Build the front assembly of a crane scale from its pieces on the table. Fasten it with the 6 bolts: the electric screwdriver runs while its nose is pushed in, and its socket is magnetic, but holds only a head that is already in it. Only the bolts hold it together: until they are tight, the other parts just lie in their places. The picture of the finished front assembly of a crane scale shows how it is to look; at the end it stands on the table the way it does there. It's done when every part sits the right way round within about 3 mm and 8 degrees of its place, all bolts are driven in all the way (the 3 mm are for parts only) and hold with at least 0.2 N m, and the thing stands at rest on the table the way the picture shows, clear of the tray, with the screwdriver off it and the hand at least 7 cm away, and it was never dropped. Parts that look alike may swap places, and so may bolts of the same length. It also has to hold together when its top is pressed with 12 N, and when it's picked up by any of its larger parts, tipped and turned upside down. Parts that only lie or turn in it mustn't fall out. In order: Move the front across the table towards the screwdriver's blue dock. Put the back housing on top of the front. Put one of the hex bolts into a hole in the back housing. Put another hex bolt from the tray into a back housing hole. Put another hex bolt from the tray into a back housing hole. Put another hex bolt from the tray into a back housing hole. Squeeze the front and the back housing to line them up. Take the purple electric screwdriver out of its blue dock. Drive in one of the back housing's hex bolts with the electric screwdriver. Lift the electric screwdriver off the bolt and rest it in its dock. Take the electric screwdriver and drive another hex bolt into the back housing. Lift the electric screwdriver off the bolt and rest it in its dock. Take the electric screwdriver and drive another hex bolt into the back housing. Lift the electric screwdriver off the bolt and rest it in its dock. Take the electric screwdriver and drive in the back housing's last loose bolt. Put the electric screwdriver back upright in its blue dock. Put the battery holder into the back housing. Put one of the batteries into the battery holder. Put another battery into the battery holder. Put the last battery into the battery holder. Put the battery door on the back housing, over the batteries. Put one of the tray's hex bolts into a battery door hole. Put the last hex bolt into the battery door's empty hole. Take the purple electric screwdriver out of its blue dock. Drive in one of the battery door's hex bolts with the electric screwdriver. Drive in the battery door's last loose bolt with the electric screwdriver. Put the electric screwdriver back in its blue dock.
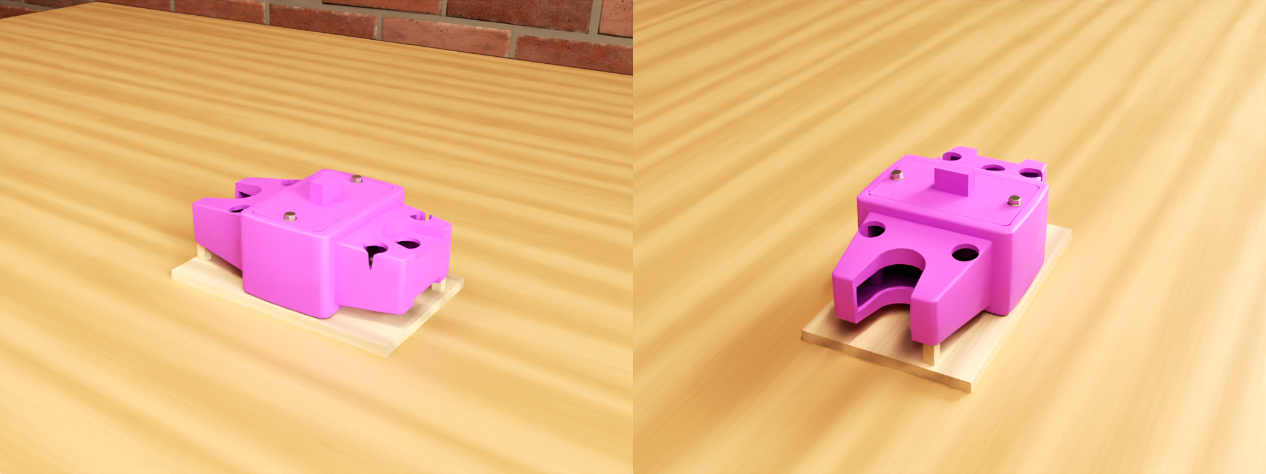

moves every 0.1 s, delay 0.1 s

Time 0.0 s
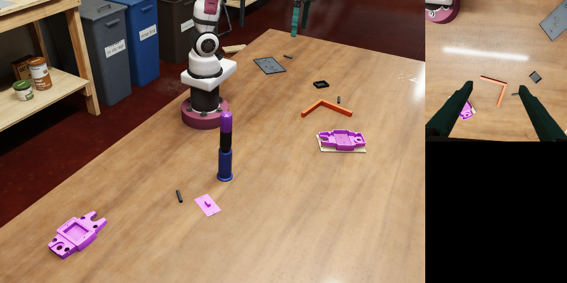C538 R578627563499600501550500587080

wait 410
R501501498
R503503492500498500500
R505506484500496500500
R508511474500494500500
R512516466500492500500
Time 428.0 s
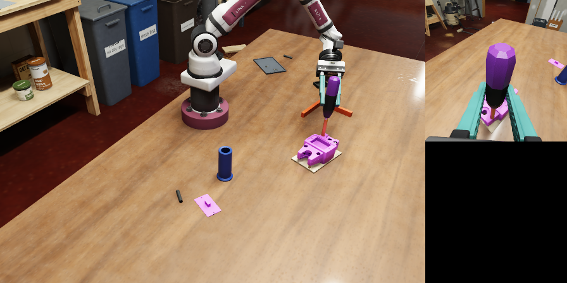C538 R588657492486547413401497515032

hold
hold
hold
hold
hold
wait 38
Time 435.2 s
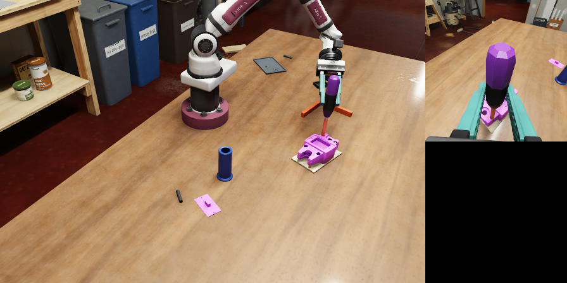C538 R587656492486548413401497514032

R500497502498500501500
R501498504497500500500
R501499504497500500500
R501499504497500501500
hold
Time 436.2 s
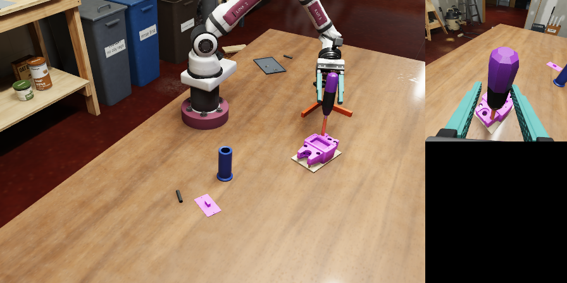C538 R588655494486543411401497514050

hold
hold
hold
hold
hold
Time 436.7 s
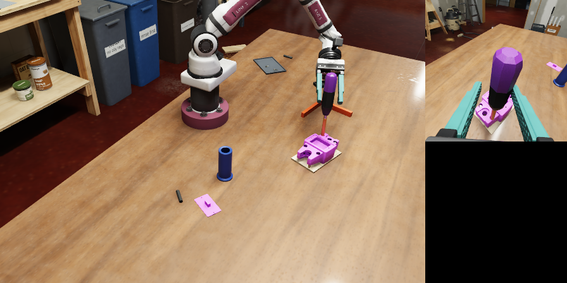C538 R588655494485543411401497515050

hold
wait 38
R500505498
R499511496500500499500
R498518494499500499500
R499525491499499498500
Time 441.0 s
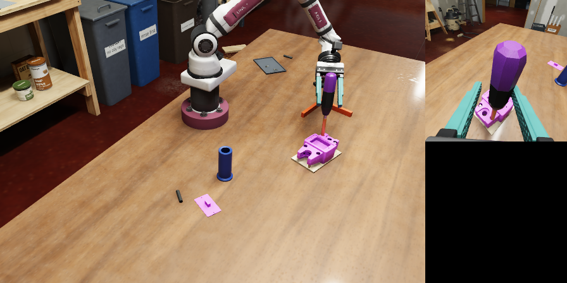C538 R588658493486543411401497515050

R499532489499499498500
R499536489499500498500
R499534490
R500529491500499499500
R500522494
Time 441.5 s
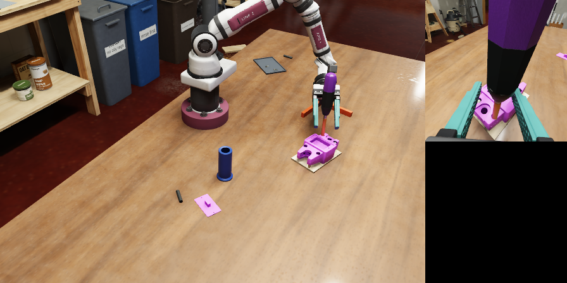C538 R587675487487541410401500515050

R499514496
R500507498
hold
hold
R500500500500500500465
hold
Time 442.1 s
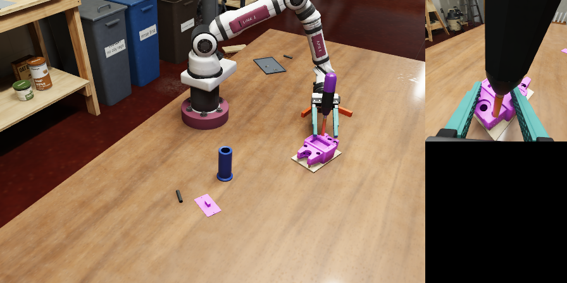C538 R587681486488541410401501514050

hold
hold
hold
hold
hold
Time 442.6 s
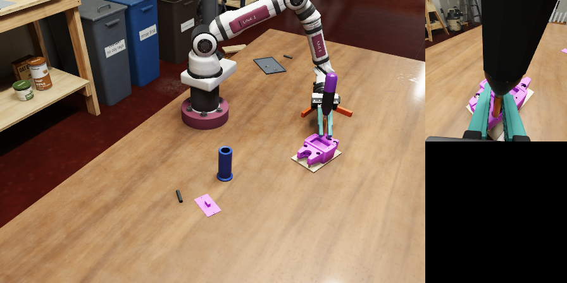C538 R587681486488541410401501514015

R500503500
R500506500500500500485
R500505500
hold
hold
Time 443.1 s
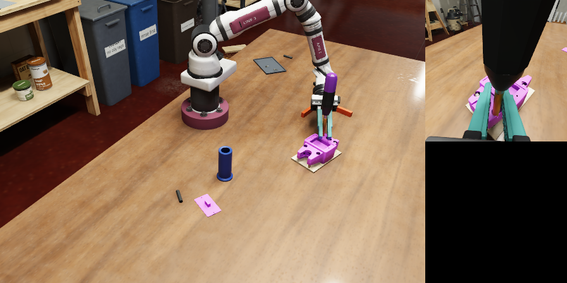C538 R587682486488541410401500514014

hold
hold
hold
hold
hold
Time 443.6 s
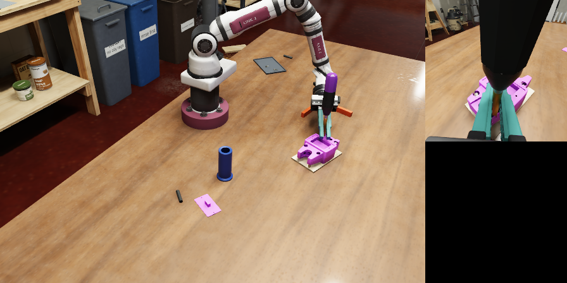C538 R587682486488541410401501514009

R500500500
hold
R500500500501500499500
R500500500503500499500
R500500500504501498500
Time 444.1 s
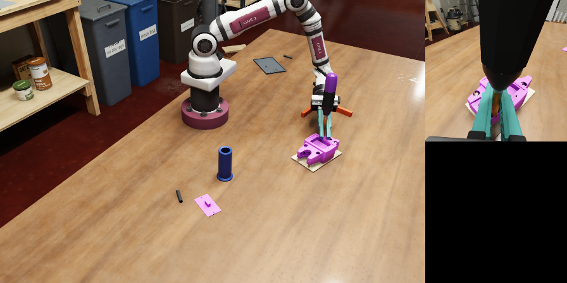C538 R587682486488542410401500513009

R500500500505500499500
R500499500506500499500
R500499500506500499500
R500499500506500499500
R499499500505500500500
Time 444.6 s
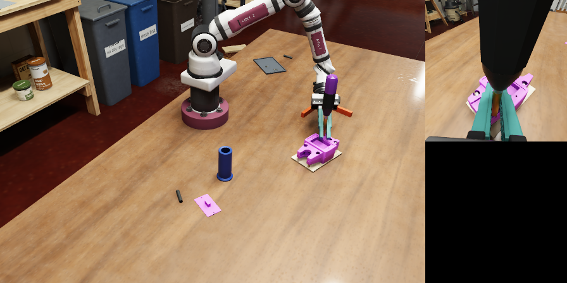C538 R587683486489550414401501514010

R500499500504500500500
R500499500
R500496500502500500500
R500491500501500500500
R500486499
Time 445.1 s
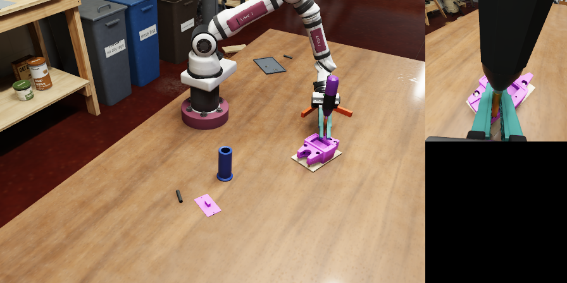C538 R587682485489556418401501514010

R500483499
R500485499
R499489500
R500493500
hold
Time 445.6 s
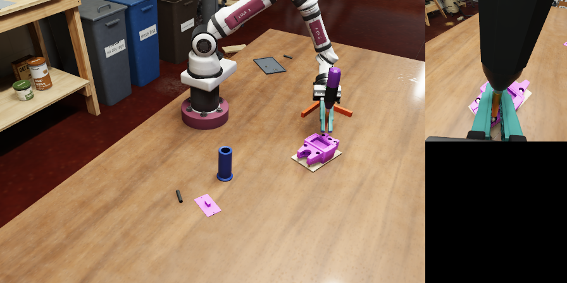C538 R587675485489556418401501514010

R500499500
hold
hold
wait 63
R498495499500501500500
R494490497500502500500
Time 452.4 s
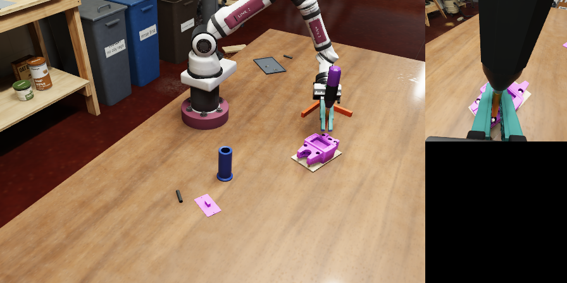C538 R587675485489556418401501514010

R485486491499505500500
R475485485498508501500
R466484480498511502500
R460484478498513502500
R457484476498515502500
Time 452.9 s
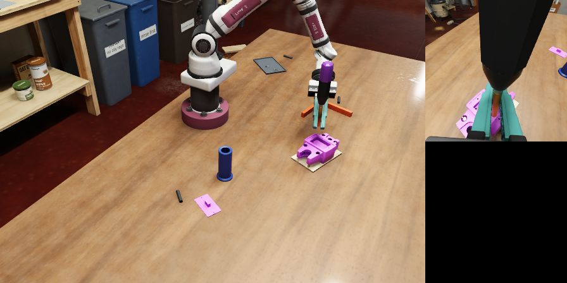C538 R577668479480555419403501524010

R456484475497515502500
R456485474497515503500
R455487474497515503500
R454489474498515503500
R455491474498515503500
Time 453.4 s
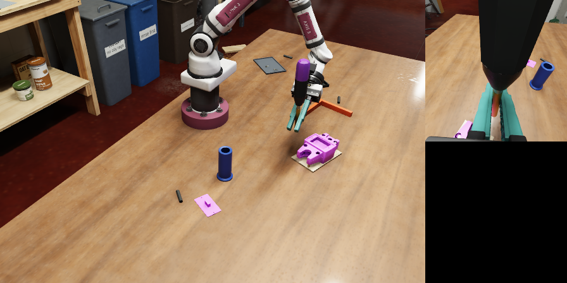C538 R554661466458551425413499548010

R455494474497515503500
R455495474497514503500
R456497475498514503500
R457500475498515503500
R460502478498513503500
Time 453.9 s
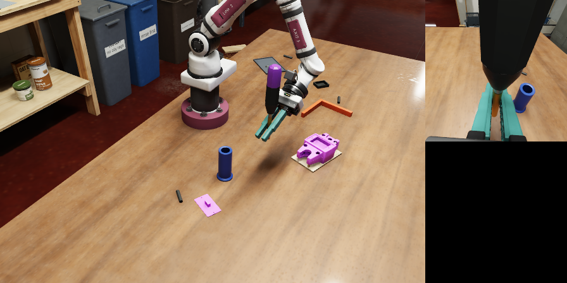C538 R530658453438548438428498570010

R466502481498511503500
R475502486499508503500
R483501491499505502500
R491500496499503501500
hold
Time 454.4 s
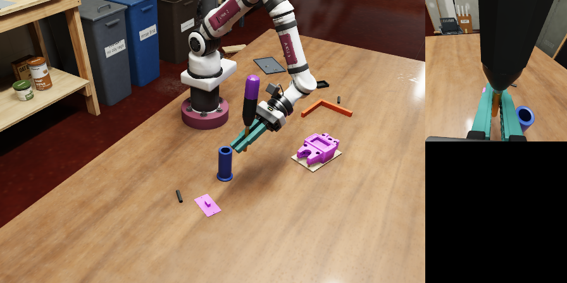C538 R515659444426544450442496582010

R500500500
hold
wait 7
R500499500
R497498503
R492497509
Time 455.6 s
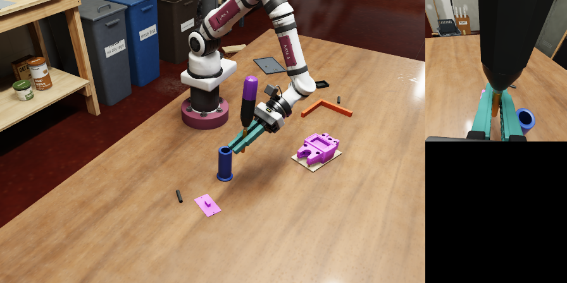C538 R514659444425543450443496582010

R486497517
R480499523500500501500
R479506523499500503500
R482513519497501506500
R488516512495501508500
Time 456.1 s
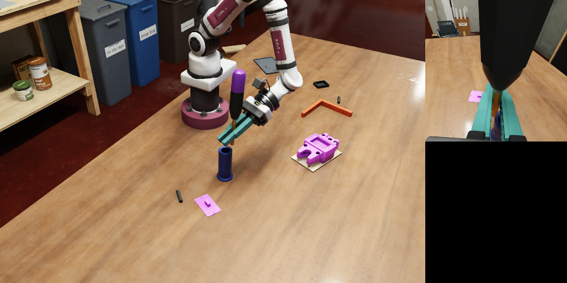C538 R506660453425541449442497582010

R495515505494501509500
R500512501494500510500
R501510500494500510500
R501508500494500509500
R501505500495500508500
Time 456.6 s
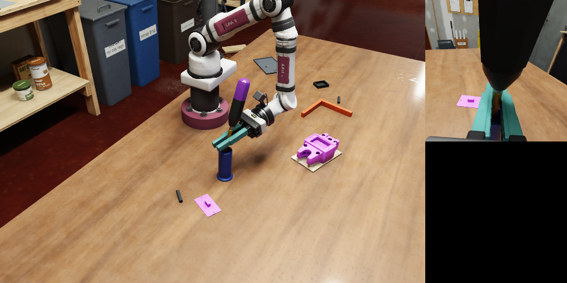C538 R503667456419521446444496583010

R501504500495499507500
R500503501495500507500
R501502501496500507500
R501501500497500505500
R500501500497500504500
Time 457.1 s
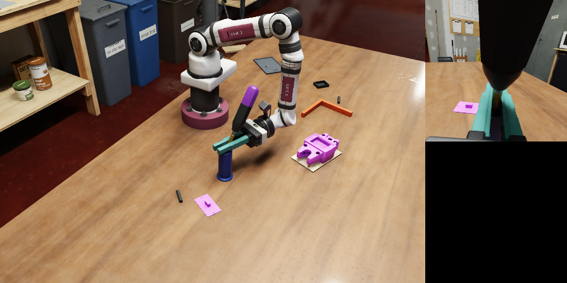C538 R504669456417501445445496583010

R500501500498500503500
R500500500499500502500
hold
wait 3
R500501500499500501514
R500501500499500501505
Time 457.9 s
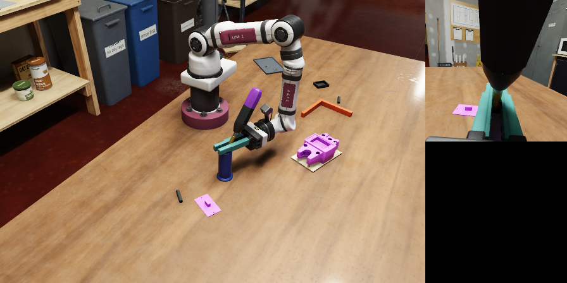C538 R504670456417497445445496583010

hold
hold
R500500500500500500529
hold
hold
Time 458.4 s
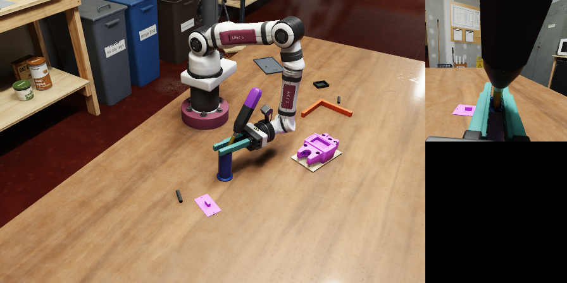C538 R504670456417496445445497583015

hold
hold
hold
R500499501500500500515
R503495502
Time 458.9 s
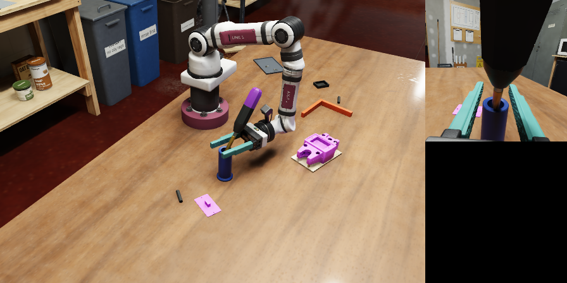C538 R504670456417496445445497583044

R507489504500500500518
R512483508
R517478512
R522474515
R525472516
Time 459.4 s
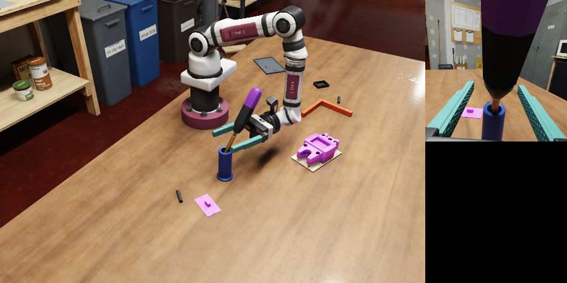C538 R510662460417497445445497583076

R523474516
R519479513
R513485509
R508491506
R504495503
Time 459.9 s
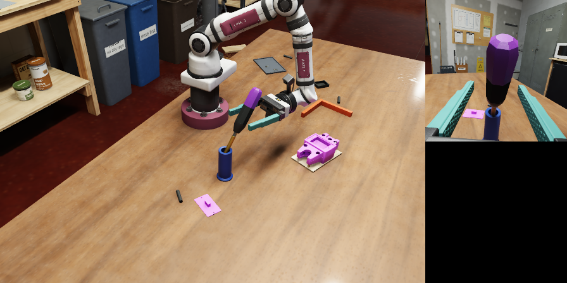C538 R519651467417497445445497583076

hold
hold
hold
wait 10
R500500500500500500486
R500500500499501500500
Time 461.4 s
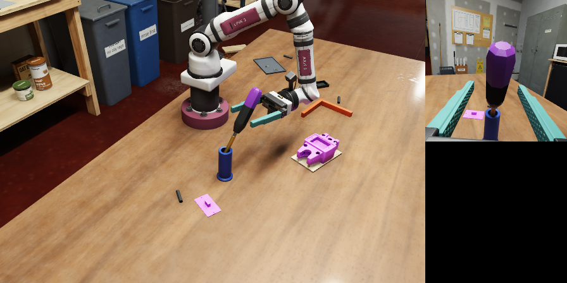C538 R520650467417496445445497583076

R500500500499502499471
R499500500499503498500
R499499500498504498500
R499499500498504498500
R499499500499504498500
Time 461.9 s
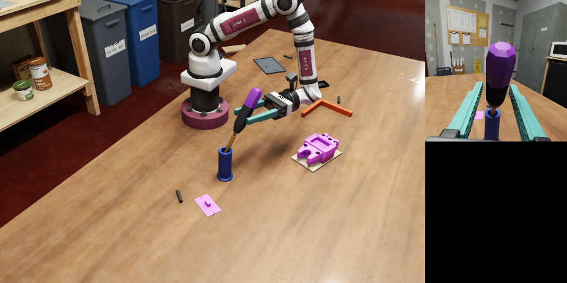C538 R520650467414497449449500586046

R500500500499502499500
R500500500
hold
R500500500500500500460
R500500500500500500460
R500500500500500500460
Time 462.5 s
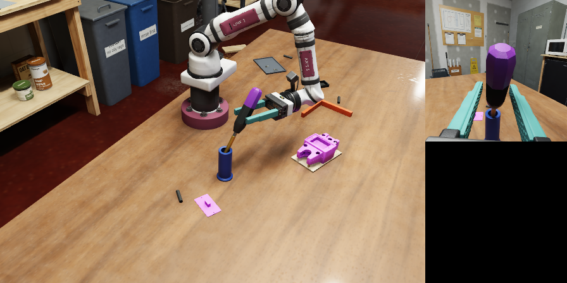C538 R520650467413497452452502587046

hold
R500500500500500500468
hold
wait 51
R499498499502499499500
R498496498503498498500
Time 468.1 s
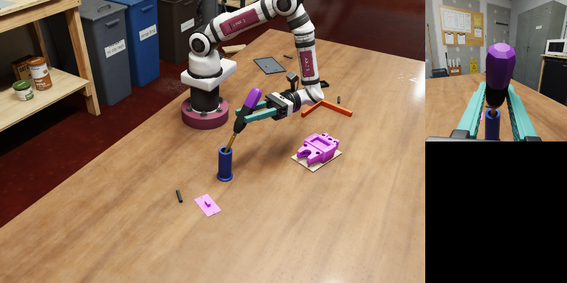C538 R520650467412497452452502588032

R495493496506496495500
R493489494508495493500
R491482493509495490500
R490475493510497488500
R501473496509496489500
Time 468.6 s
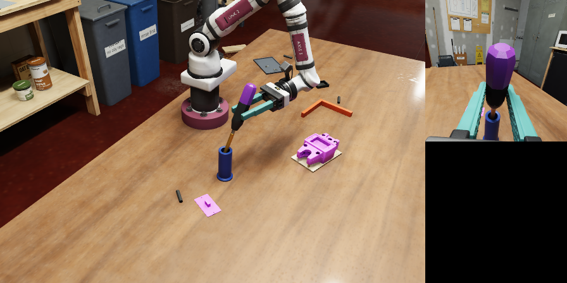C538 R516643465418517446445497583032

R518475501507494491500
R535482508505491494500
R547489512503489496500
R553493513502488497500
R554496513502488497500
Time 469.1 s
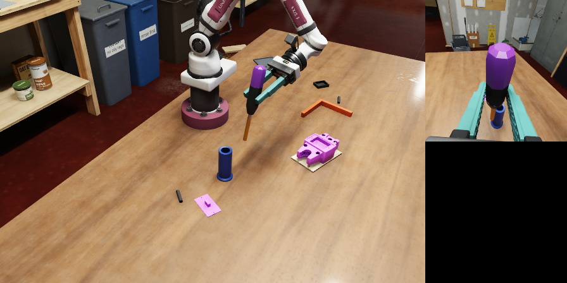C538 R529634467428533439434496575032

R555499513503487497500
R554501514503487498500
R554504514503487498500
R554506514503487497500
R554509515503487497500
